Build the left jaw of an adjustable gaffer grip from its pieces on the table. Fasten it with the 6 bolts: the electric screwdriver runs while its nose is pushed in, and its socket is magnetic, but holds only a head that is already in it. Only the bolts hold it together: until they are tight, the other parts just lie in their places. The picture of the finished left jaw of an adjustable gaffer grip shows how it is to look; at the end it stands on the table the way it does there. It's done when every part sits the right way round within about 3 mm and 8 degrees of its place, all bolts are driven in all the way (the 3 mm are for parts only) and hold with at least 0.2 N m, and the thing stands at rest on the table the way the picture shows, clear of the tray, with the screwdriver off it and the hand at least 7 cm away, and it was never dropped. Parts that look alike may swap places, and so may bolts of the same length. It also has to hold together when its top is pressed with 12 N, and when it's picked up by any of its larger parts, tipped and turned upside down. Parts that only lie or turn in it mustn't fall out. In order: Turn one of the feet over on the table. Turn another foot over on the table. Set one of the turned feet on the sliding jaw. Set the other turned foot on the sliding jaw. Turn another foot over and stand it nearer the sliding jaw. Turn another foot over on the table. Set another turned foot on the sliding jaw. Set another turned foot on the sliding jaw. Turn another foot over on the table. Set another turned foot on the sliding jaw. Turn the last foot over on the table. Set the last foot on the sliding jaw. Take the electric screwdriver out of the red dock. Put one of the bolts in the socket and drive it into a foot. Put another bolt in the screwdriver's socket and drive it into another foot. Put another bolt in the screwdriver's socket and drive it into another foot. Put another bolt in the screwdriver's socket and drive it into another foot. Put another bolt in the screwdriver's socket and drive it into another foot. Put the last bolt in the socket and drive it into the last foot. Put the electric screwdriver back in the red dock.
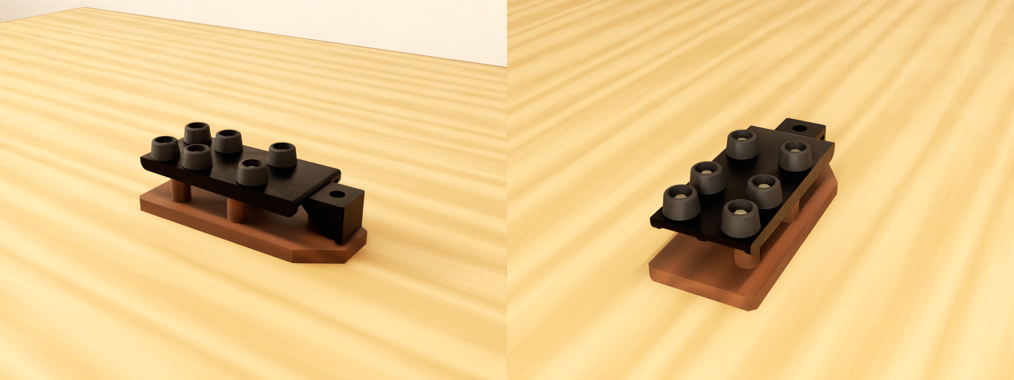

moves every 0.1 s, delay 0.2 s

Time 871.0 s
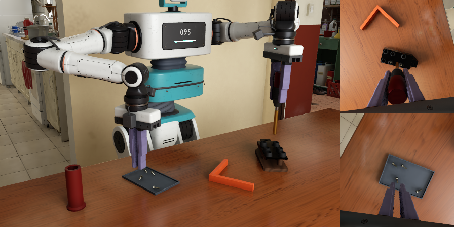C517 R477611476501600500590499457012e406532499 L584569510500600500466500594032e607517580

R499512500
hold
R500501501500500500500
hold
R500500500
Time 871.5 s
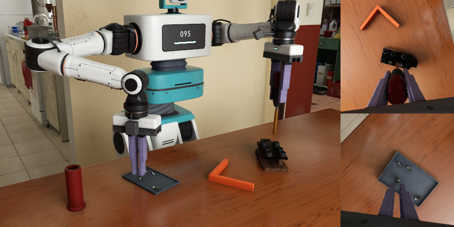C517 R477615475501600500595499469012e406532499 L584569510500600500466500594032e607517580

hold
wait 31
R500504500
R501509499
R501510499
R500508500
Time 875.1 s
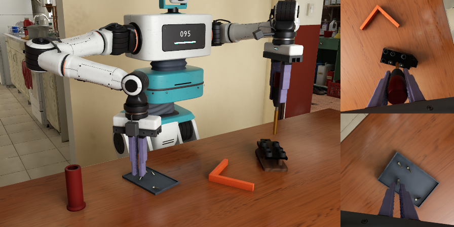C517 R477617475501600500595499469012e407532499 L584569510500600500466500594032e607517580

R500507500
R501507500
R500505500
hold
R499501500500500500488
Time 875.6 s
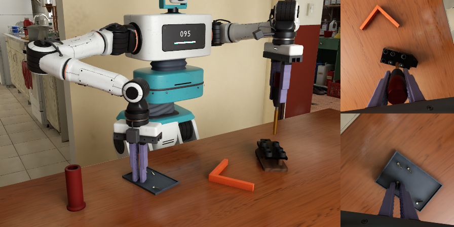C517 R477621475501600500595499469012e408534498 L584569510500600500466500594032e607517580

hold
hold
hold
hold
hold
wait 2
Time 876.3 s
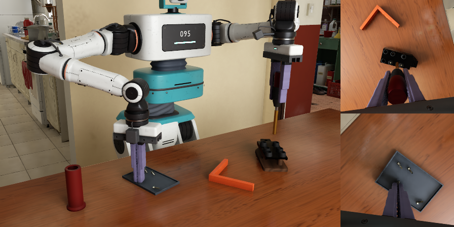C517 R477621475501600500595499469003e407534498 L584569510500600500466500594032e607517580

hold
hold
hold
hold
hold
hold
hold
hold
hold
hold
hold
hold
hold
hold
R500501500
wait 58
R500496500
R501488500
R508479502502503499500
R518474506506507498500
R529478511510511496500
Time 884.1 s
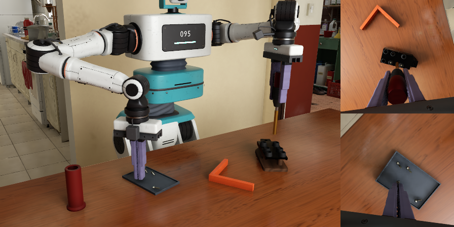C517 R478616475501600501594499467003e407533498 L584569510500600500466500594032e607517580

R539487515513514495500
R545492517514516493500
R546493517514516491500
R547492517513517490500e515504494 L499499500498500503500
R547493517512517490500 L498498501496500508500
